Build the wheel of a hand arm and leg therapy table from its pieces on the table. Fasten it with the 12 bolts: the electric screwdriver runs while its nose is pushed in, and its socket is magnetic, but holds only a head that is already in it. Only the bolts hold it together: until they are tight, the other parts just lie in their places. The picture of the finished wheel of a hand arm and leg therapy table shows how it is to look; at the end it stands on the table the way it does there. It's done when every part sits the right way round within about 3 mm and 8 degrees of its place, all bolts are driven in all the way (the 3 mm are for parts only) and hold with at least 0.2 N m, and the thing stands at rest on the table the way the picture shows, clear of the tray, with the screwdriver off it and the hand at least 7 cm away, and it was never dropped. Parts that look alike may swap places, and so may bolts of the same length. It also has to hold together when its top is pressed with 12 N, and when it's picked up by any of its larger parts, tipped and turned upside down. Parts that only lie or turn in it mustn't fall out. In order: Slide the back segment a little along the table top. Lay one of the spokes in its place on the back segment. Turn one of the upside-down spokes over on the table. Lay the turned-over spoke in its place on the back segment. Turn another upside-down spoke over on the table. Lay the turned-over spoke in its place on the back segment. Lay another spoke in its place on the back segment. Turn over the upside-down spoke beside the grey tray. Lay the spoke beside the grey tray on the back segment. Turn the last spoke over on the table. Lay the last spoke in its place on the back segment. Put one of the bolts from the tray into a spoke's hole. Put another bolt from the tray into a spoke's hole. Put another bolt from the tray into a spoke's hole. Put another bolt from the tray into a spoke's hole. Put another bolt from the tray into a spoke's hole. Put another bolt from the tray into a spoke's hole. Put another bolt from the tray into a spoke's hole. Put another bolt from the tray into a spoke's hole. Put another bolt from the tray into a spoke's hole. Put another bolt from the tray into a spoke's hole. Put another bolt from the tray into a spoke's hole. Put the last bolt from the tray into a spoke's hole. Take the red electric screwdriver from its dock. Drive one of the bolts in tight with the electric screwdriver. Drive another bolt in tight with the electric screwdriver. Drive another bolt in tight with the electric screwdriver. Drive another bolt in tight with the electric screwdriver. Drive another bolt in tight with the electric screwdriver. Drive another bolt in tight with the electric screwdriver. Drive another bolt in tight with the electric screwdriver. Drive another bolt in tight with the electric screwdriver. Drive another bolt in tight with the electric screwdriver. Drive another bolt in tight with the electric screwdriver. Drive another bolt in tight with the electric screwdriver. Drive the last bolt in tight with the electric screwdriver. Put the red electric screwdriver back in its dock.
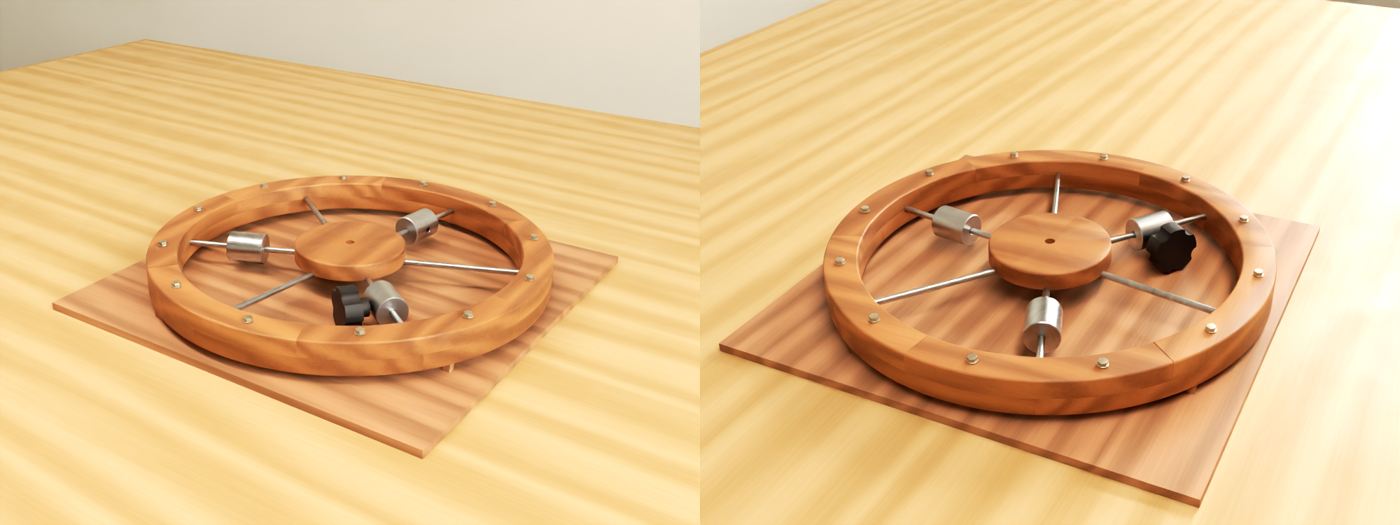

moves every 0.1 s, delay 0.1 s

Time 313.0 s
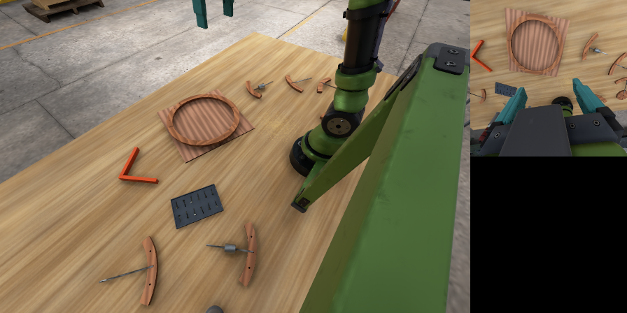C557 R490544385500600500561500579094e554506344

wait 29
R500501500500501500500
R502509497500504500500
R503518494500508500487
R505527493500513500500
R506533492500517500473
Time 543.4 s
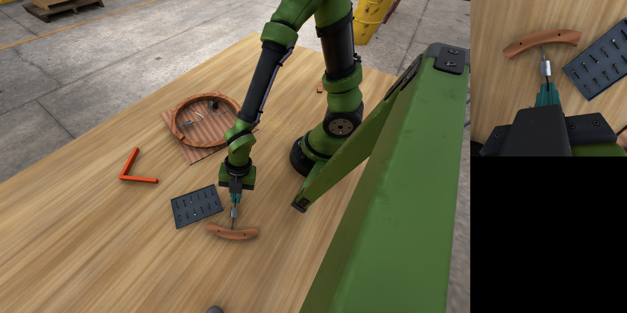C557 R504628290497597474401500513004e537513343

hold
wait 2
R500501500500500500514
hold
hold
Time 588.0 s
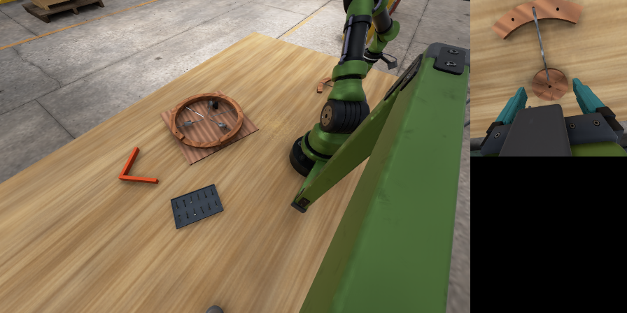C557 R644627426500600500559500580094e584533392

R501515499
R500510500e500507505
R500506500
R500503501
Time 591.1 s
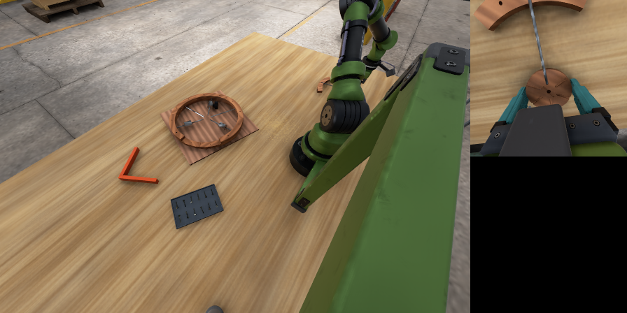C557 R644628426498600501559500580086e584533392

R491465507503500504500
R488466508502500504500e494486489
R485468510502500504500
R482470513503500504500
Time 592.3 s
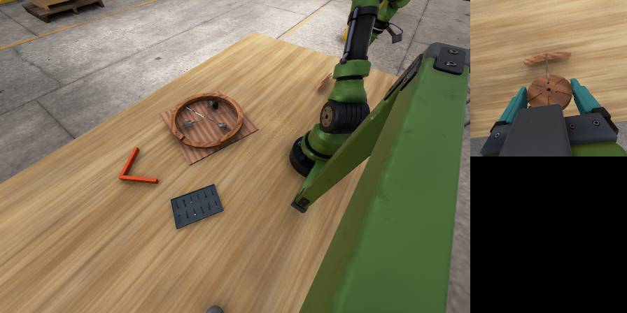C557 R629599437486599510559500580086e579522383

hold
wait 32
R500498500
R498491500
R495482499498501499500e492496496
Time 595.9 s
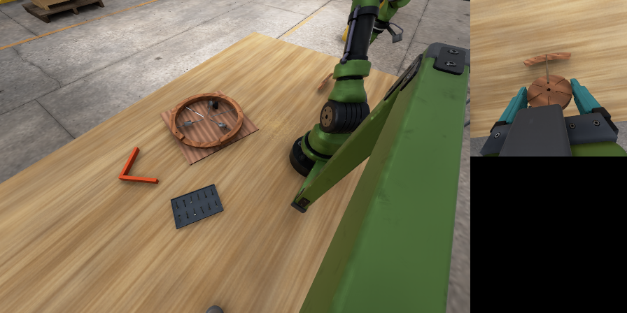C557 R629597437487599510560500580086e579522382

R487475493495504495500
R479472487491506491500
R471474483489507489500
R464480480488508489500
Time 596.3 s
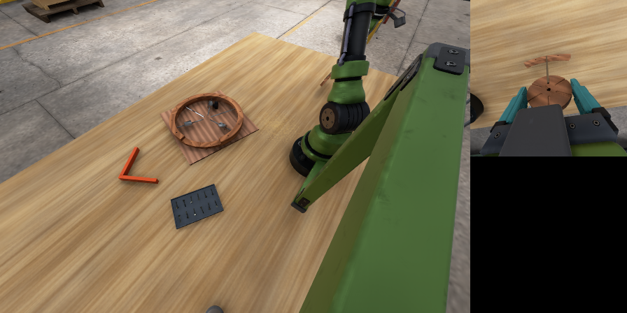C557 R618586431500600498567501575086e569517376

R459485477487508489500e463493481
R455490475487508489500
R453495475487507489500
R453500475486507489500
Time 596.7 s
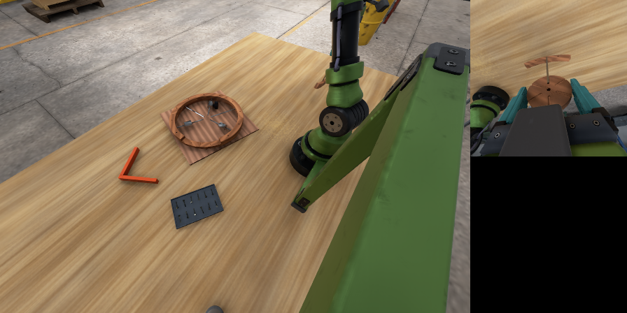C557 R602582422514597481574502567086e554514367

R453506476486507488500e465510492
R454510478486507488500
R455513479486507489500
R456517479486507490500
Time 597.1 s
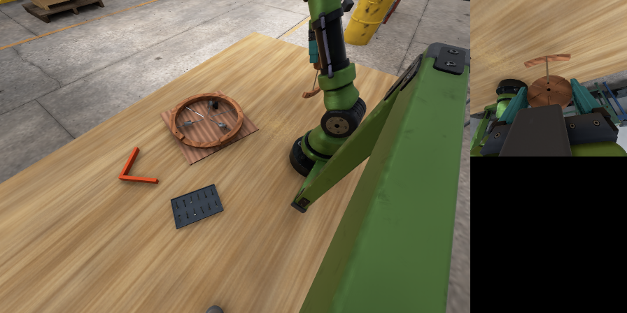C557 R579586411529586458582501558086e539519364

R461522480488505491500e471521502
R467526485491504492500
R474525501
R480522518501501501500
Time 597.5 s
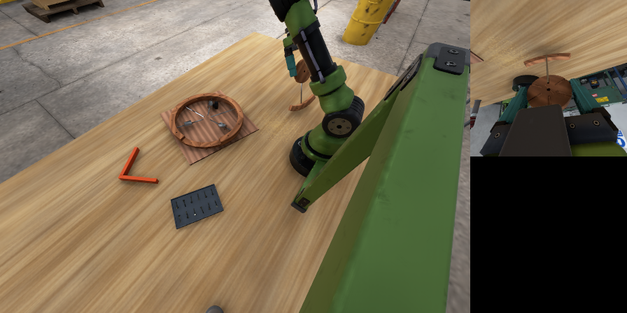C557 R566597409534578448584500554086e529528366

R482520527508500506500
R482521530513500508500
R482525530515500509500e495509505
R483528530516500510500
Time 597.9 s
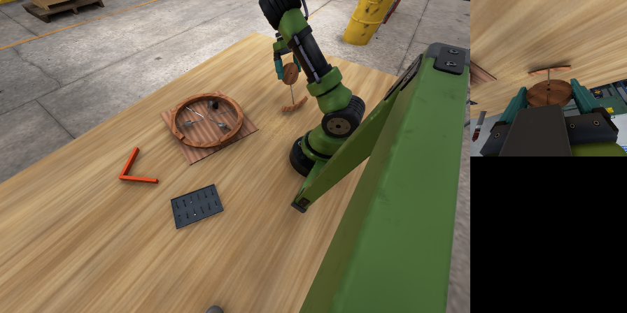C557 R559605420525588460585500553086e527533370

R484531527516500510500
R486533524516500510500e493508500
R489534521516499510500
R491533518516499510500
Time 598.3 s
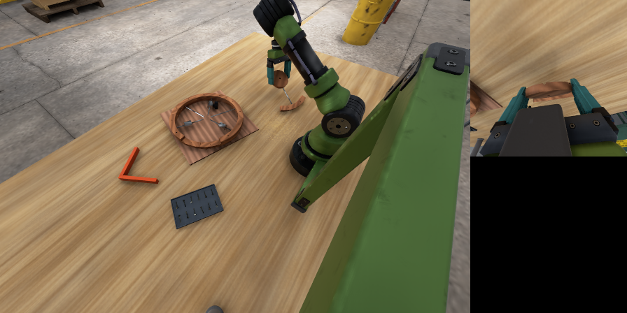C557 R553621431510598484584501554086e525537371

R494528512514500508500
R497523507511500506500
R498516503507500504500e497503499
R499510501504500502500
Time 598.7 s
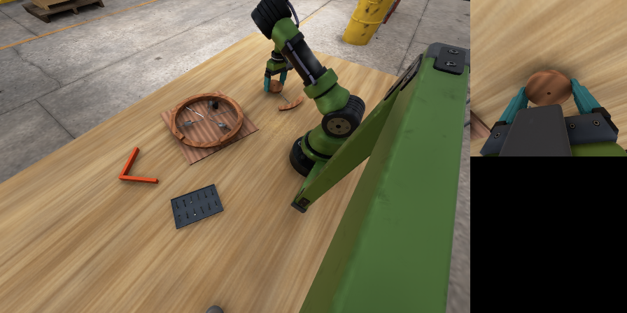C557 R551630434502600496584500554086e524538371

R500506501503500502500
R500505500502500502500
hold
R500501500501500500500
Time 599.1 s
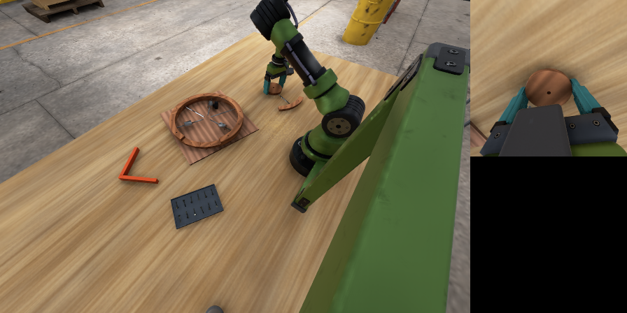C557 R551632434500600499584501554086e524538371

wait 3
R500499500500500500514
hold
R500500500
hold
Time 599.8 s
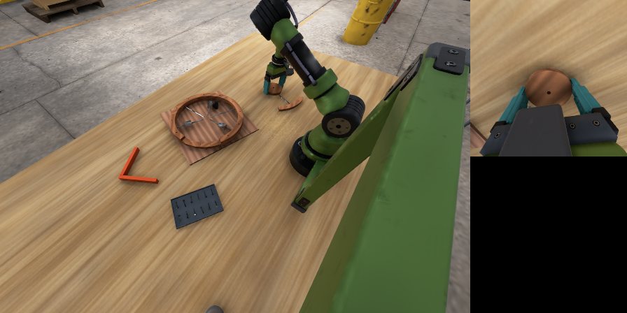C557 R551632434500600500584500554091e524538371

hold
hold
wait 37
R500495500
R501487499500500500492
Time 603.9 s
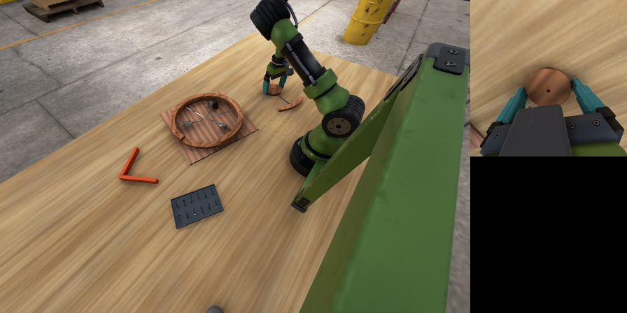C557 R551631434500600500584500554094e524537371

R502481498500495500500
R503479496500488500480
R504480494500483500500
R505483494499482500469e509485492
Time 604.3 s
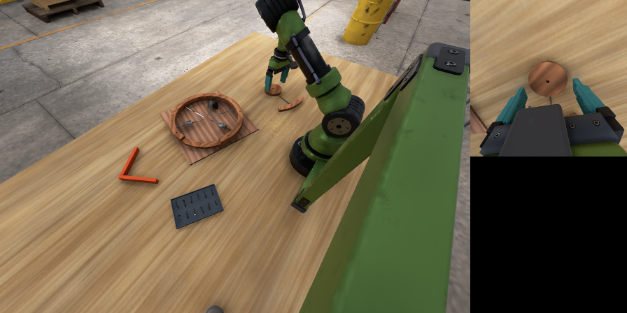C557 R552623432500600501575500566080e528530367

R505485493499482500500
R505486491500482500487
R506487490500483500500
R506489489500483500492
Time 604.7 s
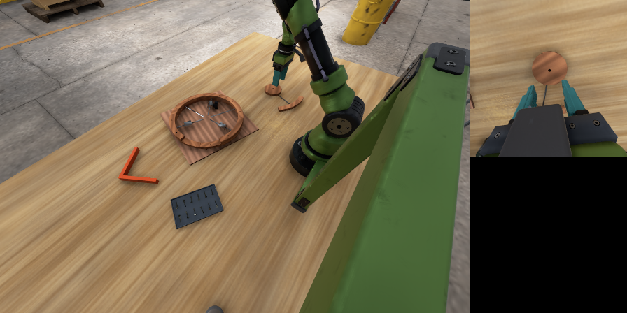C557 R555617428500600500555500584052e533523363

R506491489500482500500
R507493488500482500500
R508496487500482499500
R508498487500483499500e510490492
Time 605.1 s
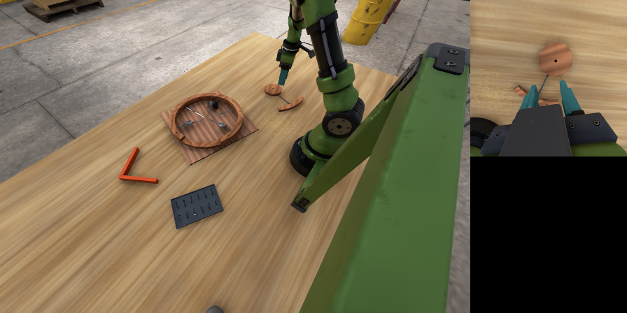C557 R558613423500600500530500595044e539517358

R508499487500483500500
R508500487500482500500
R508500487499482500500
R509500487499483500500
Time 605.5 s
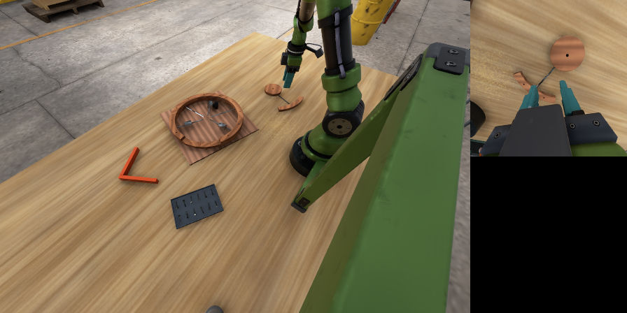C557 R561613417500600500504500600044e545512355

R509501487500483500500
R509502486500482500500e512493492
R509503486500482500500
R509504485500483500500
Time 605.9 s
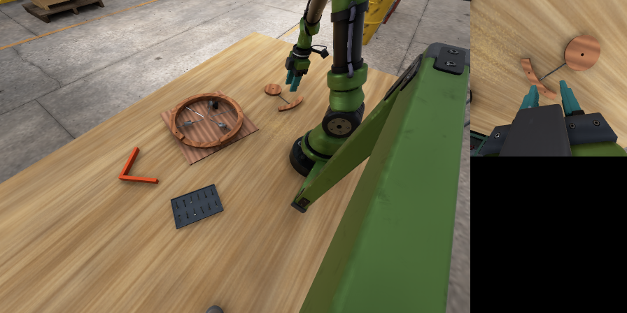C557 R565614412500600500477500597044e551509352

R509505485500483499500
R509507485500482499500
R509507486500484500500
R508506488500487500500
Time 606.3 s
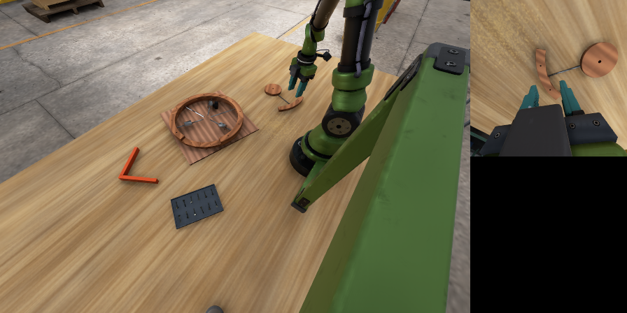C557 R569617405500600500453500588044e557506349

R505504492500492500500
hold
hold
hold
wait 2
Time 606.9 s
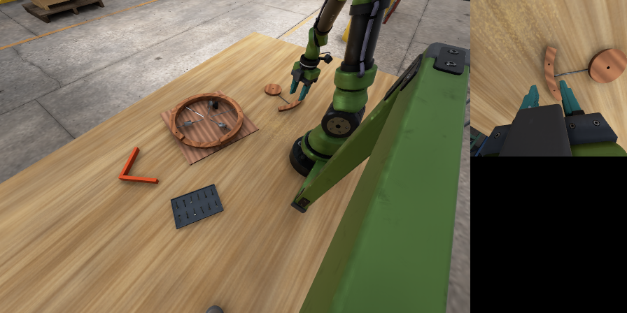C557 R570618403500600500447500585044e558506349

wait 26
R500503500
R500509501500499499500
R500516502500499498503
R500521502501499498500
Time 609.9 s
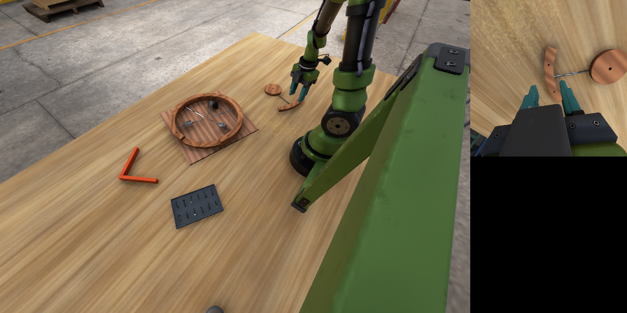C557 R570623404502600500446501584044e555507352

R500521502501499499495
R500518501
R500513500500500500493
R500508500
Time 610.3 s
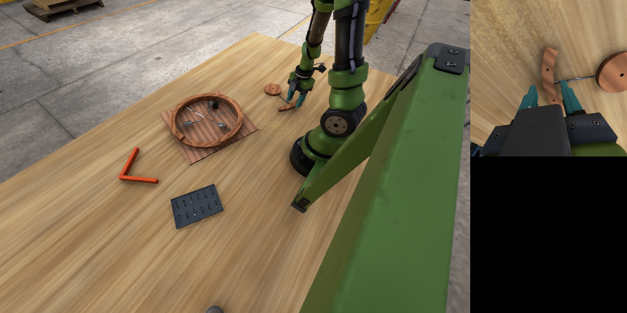C557 R570629404502600501445501584037e552511359

R500505500e503501504
R500504500
R500503500
R500502500
